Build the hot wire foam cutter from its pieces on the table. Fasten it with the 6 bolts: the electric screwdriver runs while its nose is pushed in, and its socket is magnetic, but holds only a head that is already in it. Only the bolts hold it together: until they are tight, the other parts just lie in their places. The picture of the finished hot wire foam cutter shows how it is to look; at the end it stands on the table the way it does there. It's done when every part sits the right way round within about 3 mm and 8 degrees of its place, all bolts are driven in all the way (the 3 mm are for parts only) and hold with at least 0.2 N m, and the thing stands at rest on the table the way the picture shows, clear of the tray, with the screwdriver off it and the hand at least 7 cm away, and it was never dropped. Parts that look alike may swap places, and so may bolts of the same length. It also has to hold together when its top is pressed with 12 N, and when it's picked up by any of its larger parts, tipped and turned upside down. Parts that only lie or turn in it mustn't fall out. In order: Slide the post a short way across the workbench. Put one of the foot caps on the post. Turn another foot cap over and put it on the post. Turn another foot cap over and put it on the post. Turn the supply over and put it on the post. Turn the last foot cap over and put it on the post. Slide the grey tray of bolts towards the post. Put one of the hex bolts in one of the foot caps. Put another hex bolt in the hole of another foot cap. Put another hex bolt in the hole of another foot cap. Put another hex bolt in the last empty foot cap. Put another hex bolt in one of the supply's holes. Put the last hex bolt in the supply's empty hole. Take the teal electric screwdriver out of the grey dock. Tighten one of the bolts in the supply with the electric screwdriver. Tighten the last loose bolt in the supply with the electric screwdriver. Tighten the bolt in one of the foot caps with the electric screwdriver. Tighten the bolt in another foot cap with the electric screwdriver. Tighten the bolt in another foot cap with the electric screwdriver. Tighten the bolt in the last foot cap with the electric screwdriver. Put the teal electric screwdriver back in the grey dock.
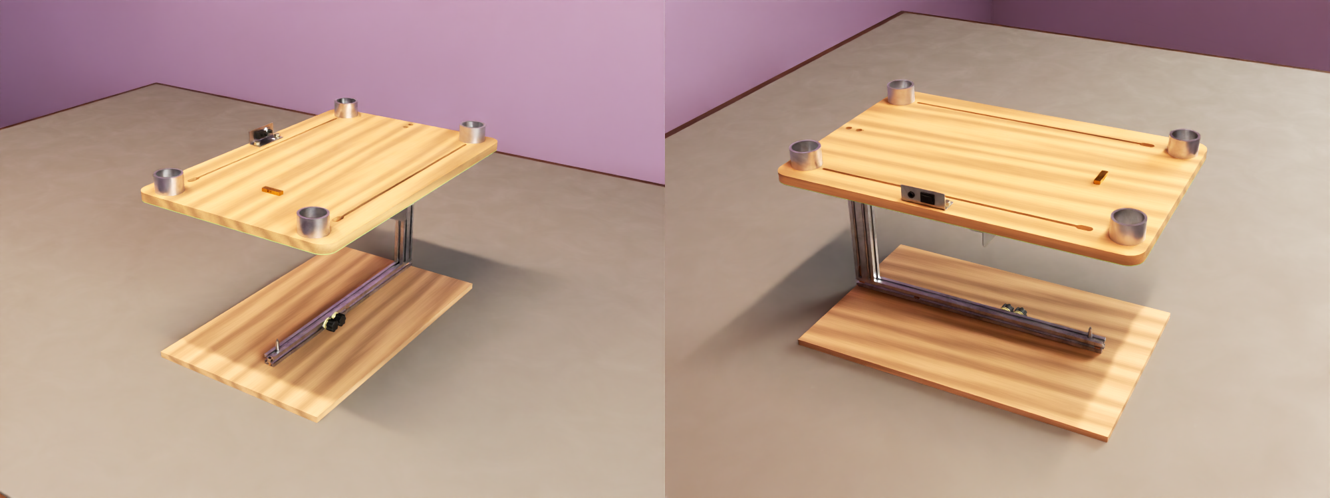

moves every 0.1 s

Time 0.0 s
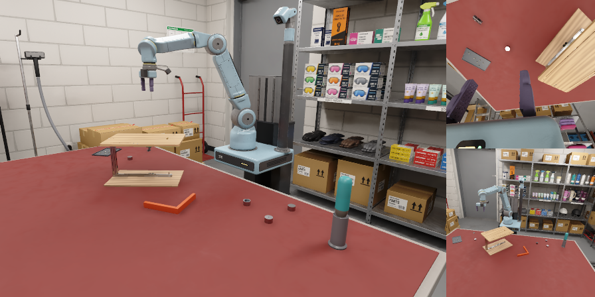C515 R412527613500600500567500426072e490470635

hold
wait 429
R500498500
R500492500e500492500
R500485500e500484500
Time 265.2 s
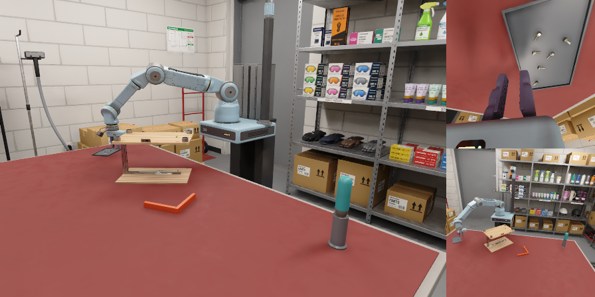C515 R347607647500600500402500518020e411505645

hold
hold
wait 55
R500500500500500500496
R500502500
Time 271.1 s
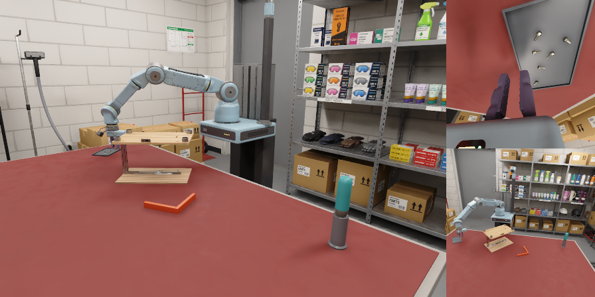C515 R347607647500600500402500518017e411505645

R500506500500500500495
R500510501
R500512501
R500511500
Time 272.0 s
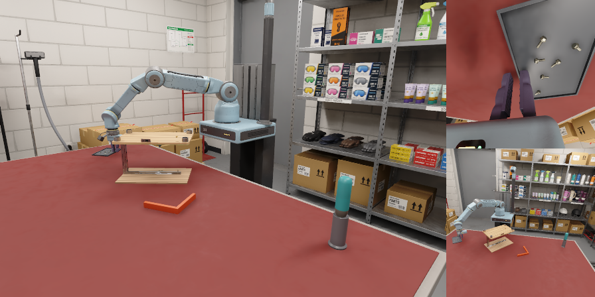C515 R347613648500600500402500518012e410510645

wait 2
R500501500
R500502500
R500502500
R500502500
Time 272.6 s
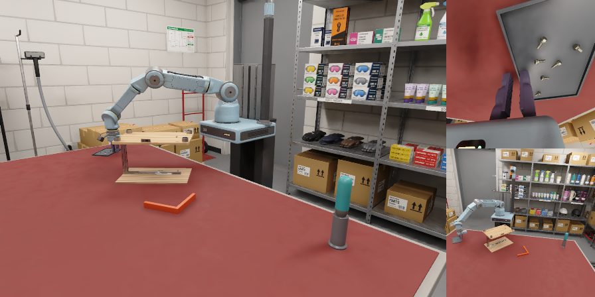C515 R347614648500600500402500518012e410510645

R500502500
R500500500
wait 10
R500499499500500500488
hold
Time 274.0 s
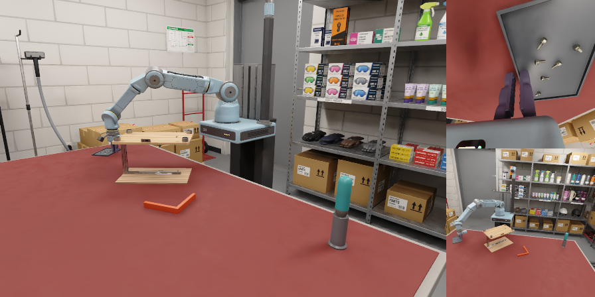C515 R347614647500600500402500518003e410511645

R500500500
hold
hold
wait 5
R500500500
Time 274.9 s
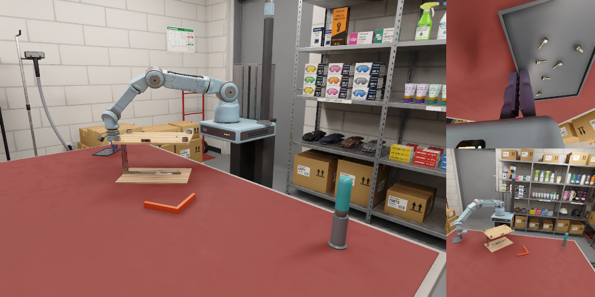C515 R347614647500600500402500518003e410510645

R502500500
R505500499
R507500499
R508500499
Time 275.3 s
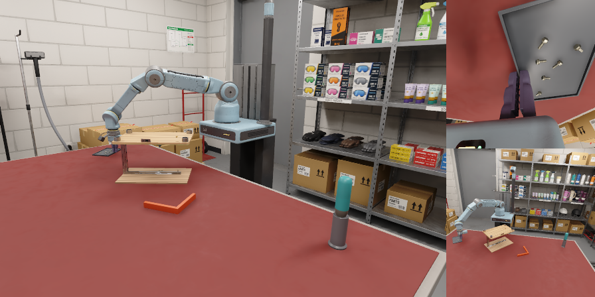C515 R348614647499600500402499518003e410509645

R508500499
R500500500500500500500
hold
R498500500500500500500
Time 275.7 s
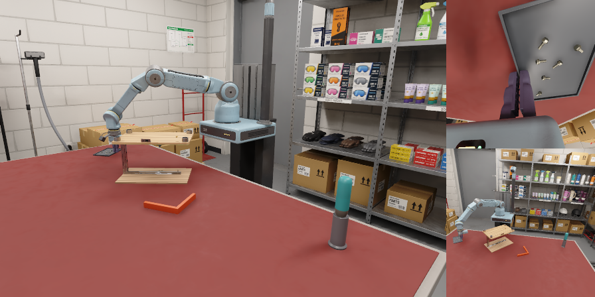C515 R349614647500600500402500518003e410509644

hold
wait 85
R499500500500500500500
R501500500
R503500499
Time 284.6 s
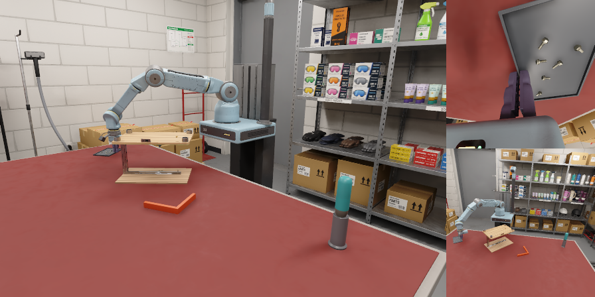C515 R349614647499600500402499518003e410509644

R505500499
R507500499500500499500
R508500499
R508500499
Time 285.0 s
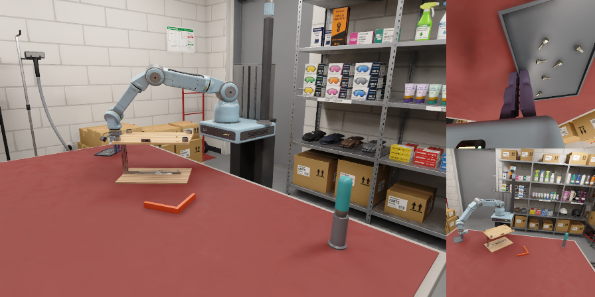C515 R351614647499600500402499518003e411507644

R509500498
R509500498
R509500498
R509501498
